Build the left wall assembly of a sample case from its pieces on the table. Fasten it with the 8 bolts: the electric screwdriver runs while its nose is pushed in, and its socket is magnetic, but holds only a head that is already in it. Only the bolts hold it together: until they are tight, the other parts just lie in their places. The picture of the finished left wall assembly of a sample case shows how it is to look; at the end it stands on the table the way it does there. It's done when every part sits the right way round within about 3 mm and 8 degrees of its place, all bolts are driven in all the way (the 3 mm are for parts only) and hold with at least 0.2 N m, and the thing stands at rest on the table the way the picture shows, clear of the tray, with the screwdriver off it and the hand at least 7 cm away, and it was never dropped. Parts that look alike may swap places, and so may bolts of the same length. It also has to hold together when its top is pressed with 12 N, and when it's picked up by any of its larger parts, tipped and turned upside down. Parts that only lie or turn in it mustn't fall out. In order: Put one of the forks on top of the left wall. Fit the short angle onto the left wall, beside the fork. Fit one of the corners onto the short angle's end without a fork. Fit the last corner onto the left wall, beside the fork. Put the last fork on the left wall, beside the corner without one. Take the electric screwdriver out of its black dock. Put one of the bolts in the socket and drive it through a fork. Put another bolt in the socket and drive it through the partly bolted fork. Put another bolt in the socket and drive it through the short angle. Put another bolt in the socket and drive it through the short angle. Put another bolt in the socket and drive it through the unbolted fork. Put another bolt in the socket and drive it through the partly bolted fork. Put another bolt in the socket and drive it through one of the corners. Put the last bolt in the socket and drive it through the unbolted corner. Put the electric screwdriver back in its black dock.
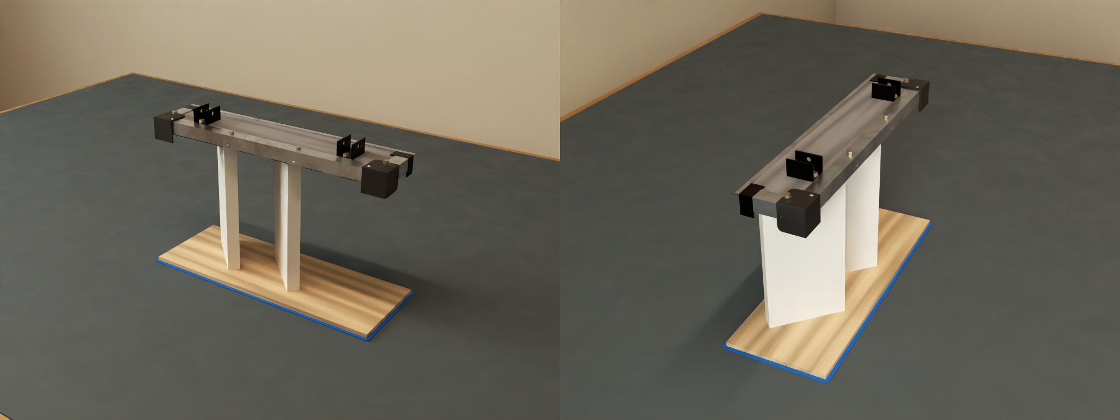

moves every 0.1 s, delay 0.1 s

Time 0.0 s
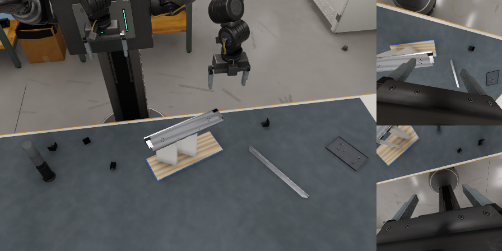C552 R429682473500600500401500485110e371610450 L535699454500600500599500515110e547607512

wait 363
R500500499499504500500e500496503
R500501497498510501500e500490508
R499502494497518502500e501484514
R499502493496524503460e503480519
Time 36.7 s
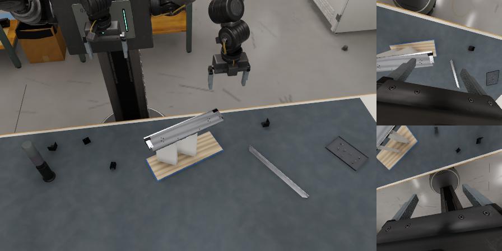C552 R429683472499600499400499494110e371608451 L535699454500600500599500515110e548607512

R499503491495529504460e505478523
R499504491495532504460e508477526
R499504490494534504460e511484521
R498503489494535504460e514491515
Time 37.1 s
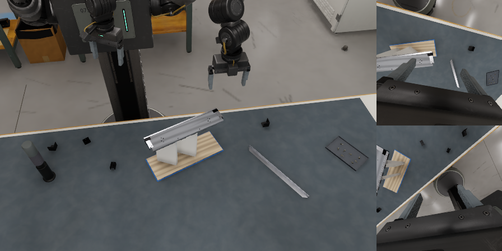C552 R429684468492599494407494536080e373599460 L535699454500600500599500515110e547607512

R498504490494536504471e514494513
R499504490494536503500
R499505491494535503500
R499506492494535503500e514501505
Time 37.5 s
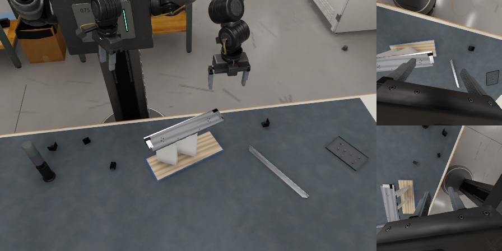C552 R428686464482598492436495577044e379597466 L535699454500600500599500515110e547607512

R499506491495536502500e511500505
R498506491495536501500
R498508492496536499500
R498511491497536498500e497512485
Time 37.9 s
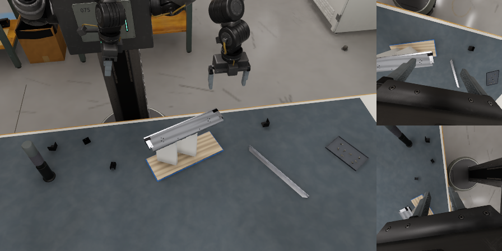C552 R428688461476597496482500598044e383598466 L535699454500600500599500515110e547607512

R498514491497535497500e492509487
R497515491497535496500
R497516492497535494500
R498517492497535492500
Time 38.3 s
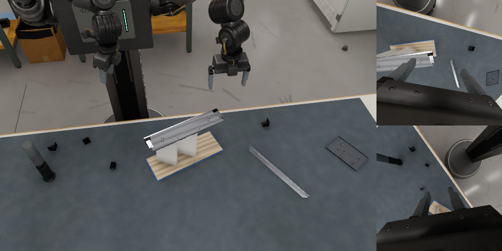C552 R427694457481598503533503594044e381603460 L535699454500600500599500515110e547607512

R498518491497534491500e474519475
R497519491497534490500
R497520491497534489500
R497521490497535489500
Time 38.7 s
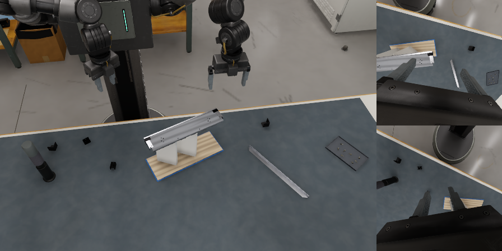C552 R426702453496600505574499568044e370611449 L535699453500600500599500515110e548607512

R497522488497535490500
R497523486497535491500e481520486
R497524485498535492500
R498524483498535494500
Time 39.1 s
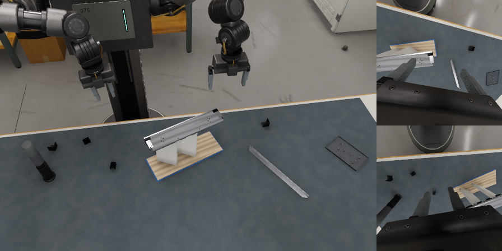C552 R425711448511599499596490524044e360621441 L535699454500600500599500515110e548607512

R498524481499535495500
R497526480500536496500
R497527478501536497500
R498528476502536499500e506521492
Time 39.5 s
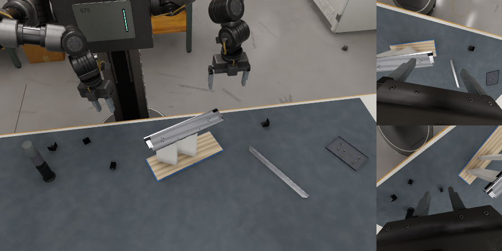C552 R424722440515599492595483474044e357630436 L535699454500600500599500515110e548607512

R499527476503536500500
R500528477503536501500
R500529477504536501500
R500530476505535502500
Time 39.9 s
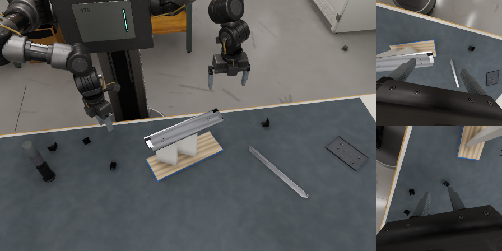C552 R424733430510599490570486430044e360639433 L535699454500600500599500515110e547607512

R500530476506535502500
R500530476506535502500
R499528477505533502500e512524497
R499525480504530502500
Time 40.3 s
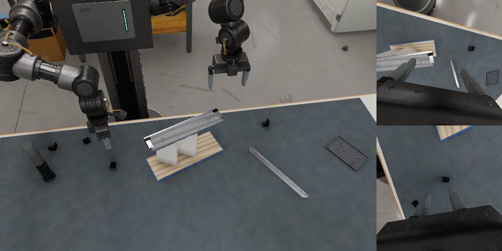C552 R424746420503600496528495404044e365651430 L535699454500600500599500515110e547607512

R499523485503524501500
R499525489503518501500
R500524493501511500500
R501522496500505500500
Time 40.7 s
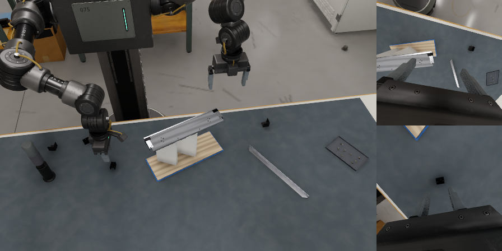C552 R424756414500600500497500400044e370661430 L535699454500600500599500515110e548607512

R500515499
R500506500
hold
hold
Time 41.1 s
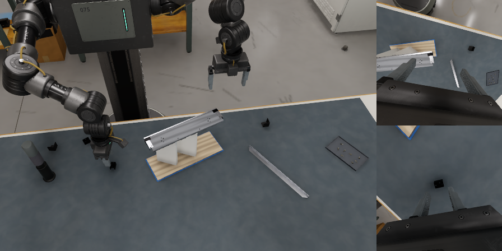C552 R424761413500600500494500400044e371666430 L535699454500600500599500515110e548607512

hold
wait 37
R500504500
R502511500500501500500
R503518500
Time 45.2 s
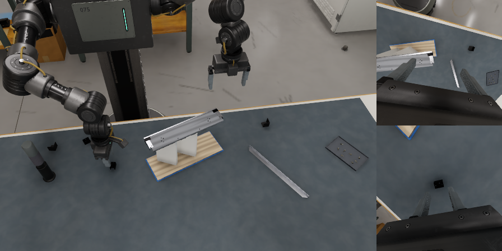C552 R424762413500600500494500400044e371666430 L535699454500600500599500515110e548607512

R502522501
R501521500
R500517500
R500511500
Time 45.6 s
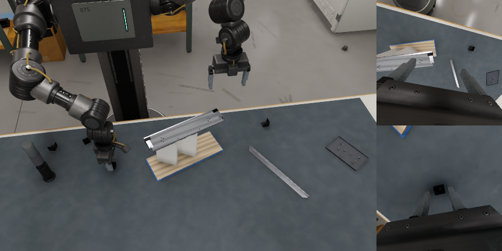C552 R425770413500600500494500400044e373672431 L535699454500600500599500515110e548607512

R500506501
R500501500
hold
R500499500500501500497
R500500500
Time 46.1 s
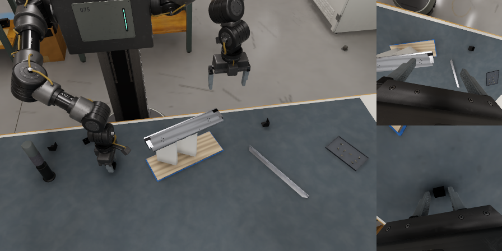C552 R425772414500600500494500400044e374674431 L535699454500600500599500515110e548607512

R500500500500500500497
hold
R500500500500500500497
hold
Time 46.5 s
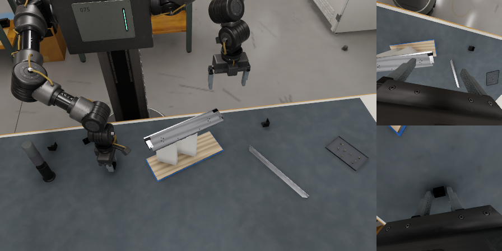C552 R425772413500600500493500400038e374674431 L535699454500600500599500515110e548607512

R499500500500500500497
hold
R500499500500500499497
hold
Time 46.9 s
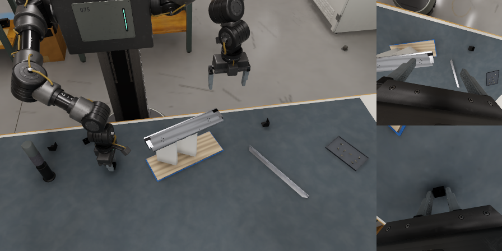C552 R425772413500600500493500400032e374674431 L535699454500600500599500515110e548607512

R500500500500500500497
hold
R500500500500500500497
hold
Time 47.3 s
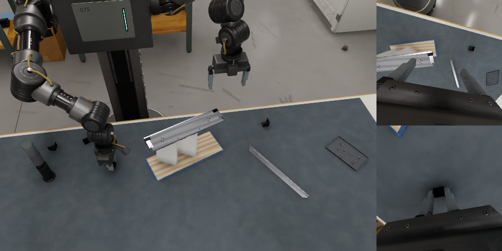C552 R425772413501600500493500400027e373674431 L535699454500600500599500515110e548607512

hold
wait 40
L501499500
L504498499498499501500
L509497498496497502500
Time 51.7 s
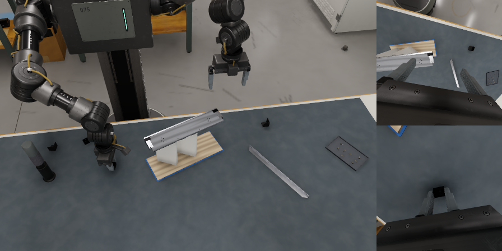C552 R425772413501600500493500400027e373674431 L535699454500600500599500515110e548607512

L515496498493495504500e510504521
Re502497500 L520495497490494505500
L524494497488493506500e517509534
L528494496486491508500e520514538
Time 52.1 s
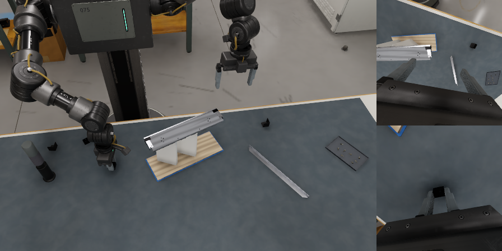C552 R425772413501600500493500400027e373674431 L542697452494599488597508522110e552608519

L532495495484490509500e522520542
R500500501 L533496494482490510500e524526543
L533500493480490511500e525534544
L531503490479490512500e524542542
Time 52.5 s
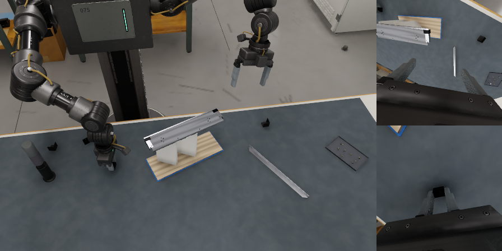C552 R425772413501600500493500400027e373674431 L555696450485592464591527531110e561616535

L527507487478490513500e523548537
L523510483478490514500e521554530
L517512478478491514500
L510514473479493514500
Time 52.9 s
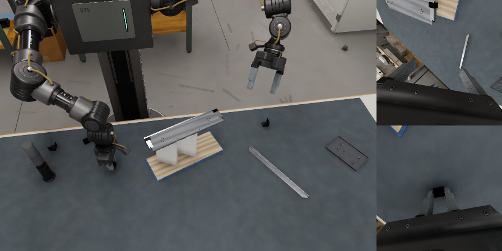C552 R425772414501600500493500400027e373674431 L566699445476573436579553530110e570635551

L501514467479494514500e512563502
L493513461480496514500
L484510457481497513500
L478507455483498511500e502553476
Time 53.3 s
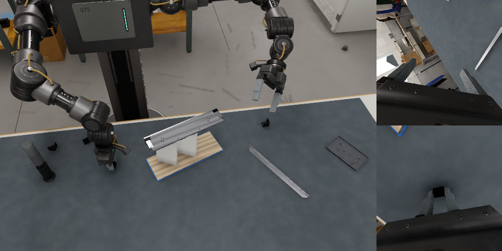C552 R425772414501600500493500400027e373674431 L566704430469546417564575517110e575661552

L472502453484499510500e499546470
L467496452485501509500
L465493456487501508500e494530464
L464491461488501506500e493521465
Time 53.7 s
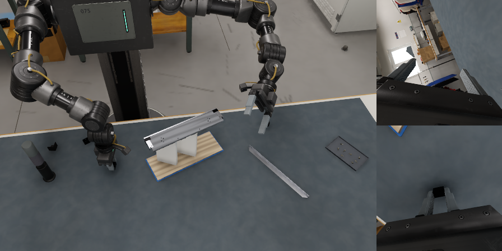C552 R425772414501600500493500400027e373674431 L554705411464522409553585499110e575681540

L465488466490502505500
L468489472492502504500e493513470
L474489477493502503500
L479491483495502501500e495504481
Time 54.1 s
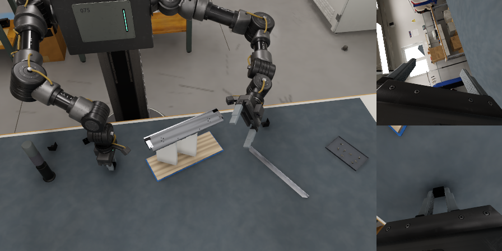C552 R425772414501600500493500400027e373674431 L540700397460507408547587486110e572689526

L486494489497501501500
L492496494
hold
hold
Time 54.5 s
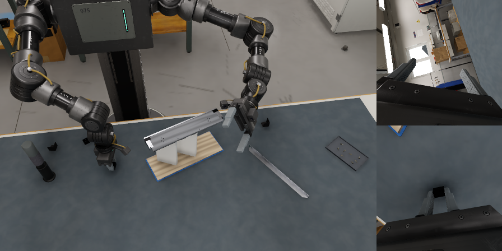C552 R425772413501600500493500400027e373674431 L535698393459503409546587482110e570690520

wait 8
L500499500499500500500
hold
hold
hold
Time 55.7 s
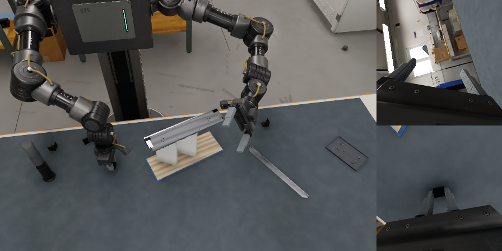C552 R425772414501600500493500400027e373674431 L535698393459502409546587482110e570690520

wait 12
R500495500 L495499503499503499500
R500486499 L486498506497508499500
R502475500497498497500 L476496510495514498460
R506465502493495492500 L467494515493519497460
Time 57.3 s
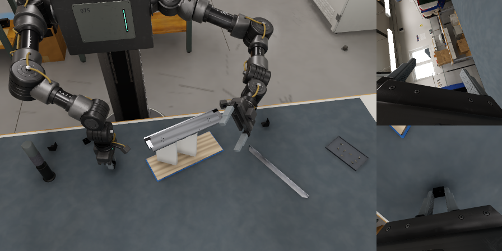C552 R425767413502600499494499400027e371670430 L530697395450499413545586474110e570691519

R511457506487492485500e461472495 L459492519491523496460e497499491
R515452509483489479500 L452492521490527496460
R519448511480487475500 L448492523488530496460
R521447510479486474500e450488501 L449494524488531495464
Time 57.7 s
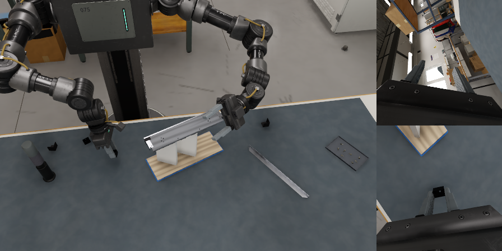C552 R430751416524595482503480402027e359662428 L514695402426493433537579451061e569691516

R522445510478486473500 L450494525488532495500
R522445511478486473500 L450492526488532495500
R520445512478486473500e453519506 L449492527488532495500
R519444512478486473500 L450492528488532495500e484483459
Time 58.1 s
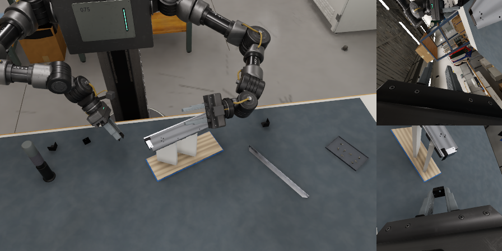C552 R439728421561571464509449414027e340660429 L494692413404491473515566427032e565690505

R518443513478486473500 L451493528488531495500
R518443514478486474500 L454492526488530495500
R517445515479487475500 L457494524490526496500
R514450513481489477500 L463495519493518497500
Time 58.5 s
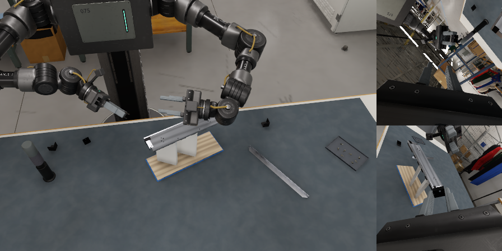C552 R446705427587533463501424434027e324674433 L474689424401496516484553417032e558683488

R512460510484491480500e495538509 L471498513497509498500
R513470507488493485500 L479499509499504499500
R515481503492495490500 L487499506
R516492499
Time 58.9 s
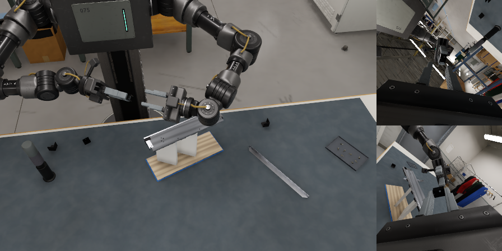C552 R451690431596503471488414450027e321688436 L463688429404500529475550417032e552678480

R513498496498499498500 L499500500
hold
R502500500
hold
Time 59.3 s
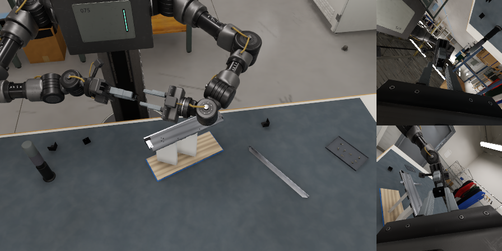C552 R455689430596500472486413452027e325691435 L462689429404500529475550417032e552679480

hold
hold
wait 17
L497500500
L489499500
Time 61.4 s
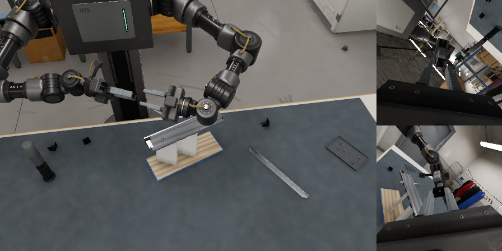C552 R455689430596500472486413452027e325691435 L462688429404500529475550417032e552679480

L484499501500499500500
L483500501
L488501502
R500500500
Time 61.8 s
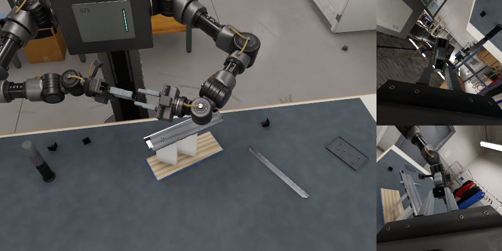C552 R455689430596500472486413452027e325691435 L457688429404500528476550417032e550680479

L499500500
hold
L500500500500500500495
hold
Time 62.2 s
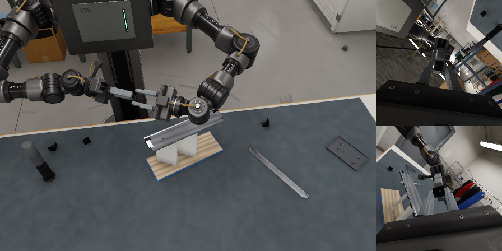C552 R455689430596500472486413452027e325691435 L456688429404500528476550417032e550680478

hold
L500500500500500500495
hold
L500499500500500500495
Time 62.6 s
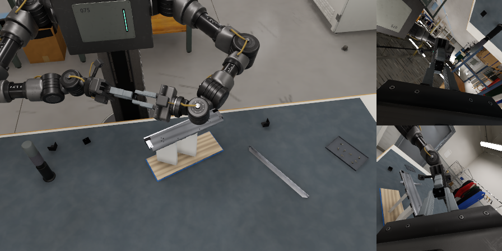C552 R455689430596500472486413452027e325691435 L456688429404499528476550417023e550680478

hold
L500500500499500500495
hold
hold
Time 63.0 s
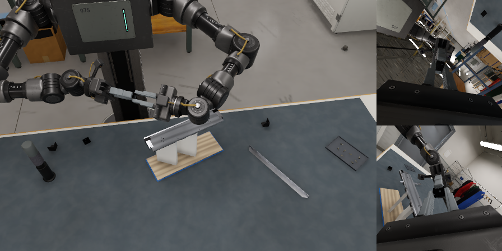C552 R455689429596500472486413452027e325691435 L456688429404500528475549417018e550680478

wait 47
R500499501500500500521
hold
hold
hold
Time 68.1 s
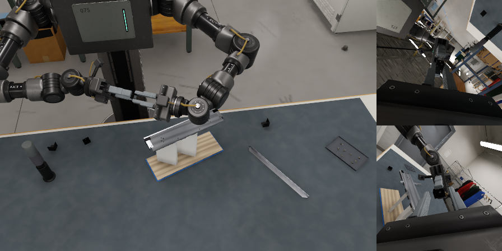C552 R455688430596500472486413452048e325691435 L456688429404500528475549417018e550680478

R497500500 L502500499
R490500502 L509500497500499499500
R481500505500498499500 L514501496498496499500
R473500510499493498500 L511502498495492498500
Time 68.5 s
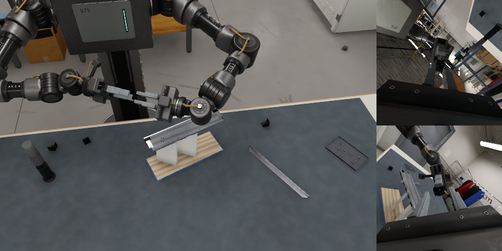C552 R453689430596500472486413452048e324691436 L458689428404500527477549416018e550680479

R468499514498490497500 L505503500491488497500
R465498514 L501504501487484495500
R465498511499500499500 L500506502483482492500e521488526
R470500508501506501500 L502510502477486487500
